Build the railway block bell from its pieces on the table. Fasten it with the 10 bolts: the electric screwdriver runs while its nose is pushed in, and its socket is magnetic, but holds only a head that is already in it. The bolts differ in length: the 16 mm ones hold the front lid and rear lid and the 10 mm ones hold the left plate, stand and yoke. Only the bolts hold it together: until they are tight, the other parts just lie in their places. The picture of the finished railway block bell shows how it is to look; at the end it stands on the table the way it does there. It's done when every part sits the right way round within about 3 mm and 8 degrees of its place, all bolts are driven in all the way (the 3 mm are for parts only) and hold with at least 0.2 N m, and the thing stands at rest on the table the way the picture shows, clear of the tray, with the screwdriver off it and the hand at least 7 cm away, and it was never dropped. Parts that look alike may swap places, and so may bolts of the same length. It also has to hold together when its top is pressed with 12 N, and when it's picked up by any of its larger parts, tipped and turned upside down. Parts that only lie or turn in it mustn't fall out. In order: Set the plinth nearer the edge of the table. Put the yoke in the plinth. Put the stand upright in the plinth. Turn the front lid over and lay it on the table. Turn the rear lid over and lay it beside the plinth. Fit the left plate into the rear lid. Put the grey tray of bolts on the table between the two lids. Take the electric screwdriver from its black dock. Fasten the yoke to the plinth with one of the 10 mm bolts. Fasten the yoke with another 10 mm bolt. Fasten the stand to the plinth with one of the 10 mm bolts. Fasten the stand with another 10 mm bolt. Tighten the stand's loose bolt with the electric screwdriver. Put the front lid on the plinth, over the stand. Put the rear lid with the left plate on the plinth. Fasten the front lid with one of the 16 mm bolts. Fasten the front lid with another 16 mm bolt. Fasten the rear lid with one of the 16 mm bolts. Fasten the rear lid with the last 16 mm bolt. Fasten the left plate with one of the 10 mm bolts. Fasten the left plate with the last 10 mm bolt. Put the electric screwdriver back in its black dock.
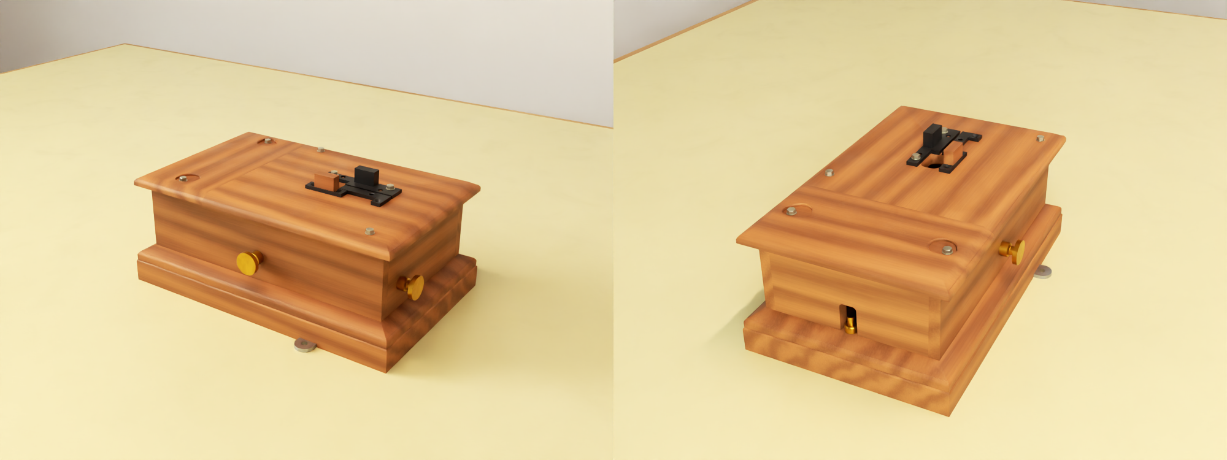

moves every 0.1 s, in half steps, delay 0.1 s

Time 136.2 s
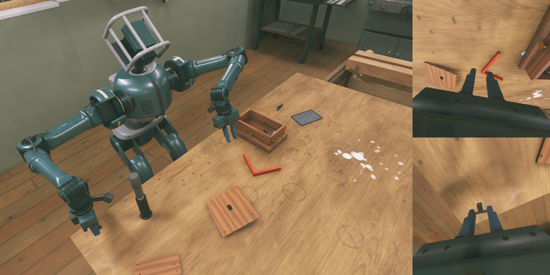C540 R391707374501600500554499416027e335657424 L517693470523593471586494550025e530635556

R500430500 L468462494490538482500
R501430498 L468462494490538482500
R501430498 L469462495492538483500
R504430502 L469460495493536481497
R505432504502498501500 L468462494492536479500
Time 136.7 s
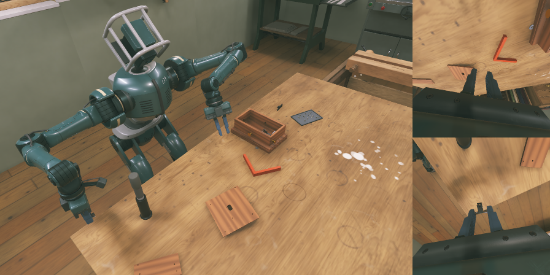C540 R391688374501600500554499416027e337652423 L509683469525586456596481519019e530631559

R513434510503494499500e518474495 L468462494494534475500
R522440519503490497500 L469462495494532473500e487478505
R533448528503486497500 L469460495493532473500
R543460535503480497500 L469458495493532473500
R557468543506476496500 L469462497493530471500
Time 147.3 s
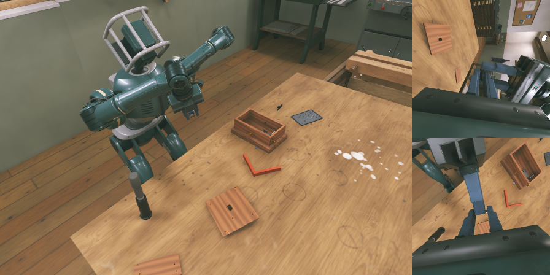C540 R479643448512593536593476529027e403623424 L478642449532530410488407464010e512609550

hold
hold
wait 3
R500496500e497492503
R500488496
R496478489
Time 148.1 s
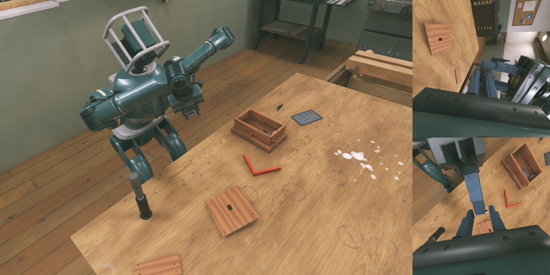C540 R479643448512593536593476529034e403621425 L478642449532530410488407464010e513608550

R490468482
R483468479497502501500 L499500502
R471488476495504502500 L496496514
R456514471494506504500 L495494526501498503500e496490523
R441538466491508505500 L501498542502494510500
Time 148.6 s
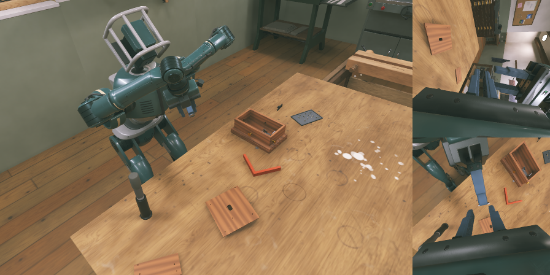C540 R475637444512593534593477528034e401620425 L478642450532530410488407464010e513608550

R431552462489510506500e425518472 L513508554504490521500
R425560462486512507500 L534526557508484535500
R421560460487512509500 L551540556512478547500
R421562460488512508500 L560550558513472554500e540540562
R423560461488512508500 L562552561513470559500
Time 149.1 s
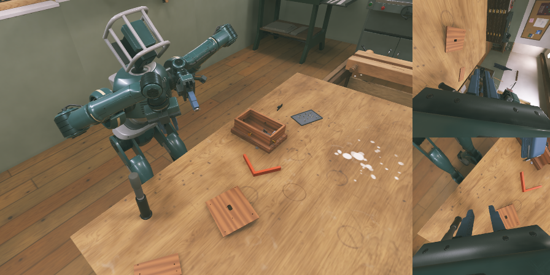C540 R455652433510597522597486520034e378627417 L486647465533545417520411459010e520613565

R421560460488510508500 L563550566513470559500
R421560460487510509500e427532497 L562550567512468556500
R421562460487512509500 L562550567514464552500
R422558463486512507500 L563550566517460549500e511538562
R429556463488510508500 L564550566519456546500
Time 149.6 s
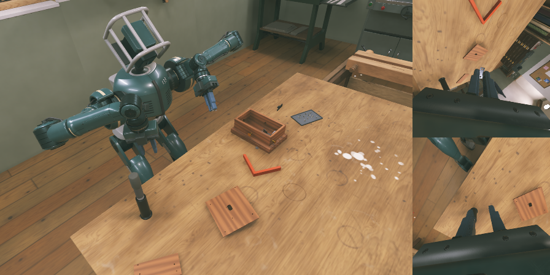C540 R437666423505599511599493512034e362635416 L500659480527567431567436464010e527625581

R438548467490508507500 L563548566518454543500
R448540474493508506500 L564550566519452541500
R459530479494506504500 L564548566519452541500
R473518486494504504500 L562548567519450540500
R486510492 L562548567521448536500e495524535
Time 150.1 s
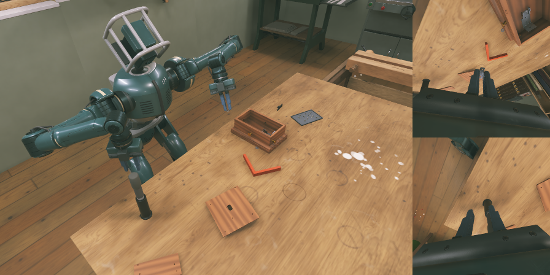C540 R421678415501600502600498504034e348644418 L517672498519586453596474492010e528635595

R495504498 L564550568522446530500
R498502499 L563548570524444524500
L563546570525444522500
R500500500 L562546567526444520500
L559548564526446520500
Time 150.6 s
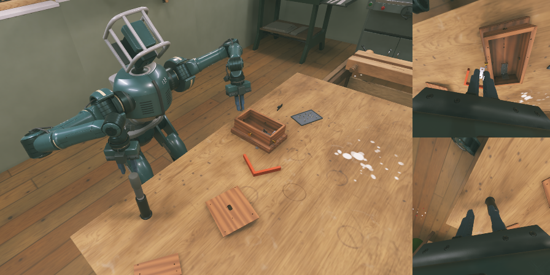C540 R419680414500600500600500504034e347645419 L533685516510597479593498538010e527642602

L550554555522452519500
L536564541517464512500e501512503
L522572525510478507500
L510568511
L503562503502498501500
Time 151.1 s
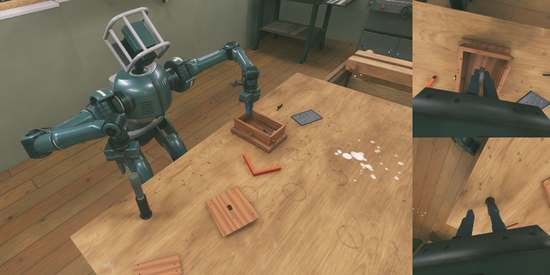C540 R419680414500600500600500504034e347646419 L545700529500600498572501569010e527646603

L500556500
L500550500
L500536500
L500522500
hold
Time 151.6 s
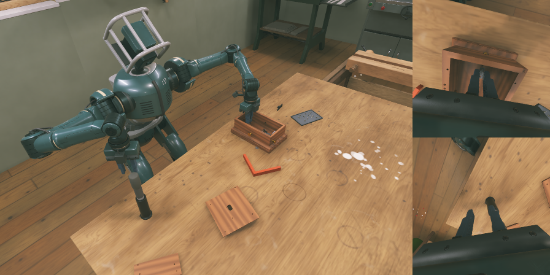C540 R419680414500600500600500504034e347646419 L545715529500600499571501570010e528650602

hold
hold
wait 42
L500502500
L500506500
L499510502
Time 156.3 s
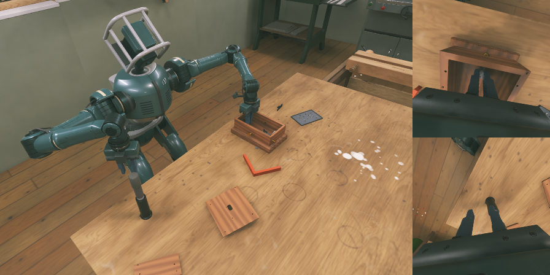C540 R419680414500600500600500504034e347646419 L545716529500600499571501570010e528650602

L499512502
L500510500
L500508500
hold
L500502500
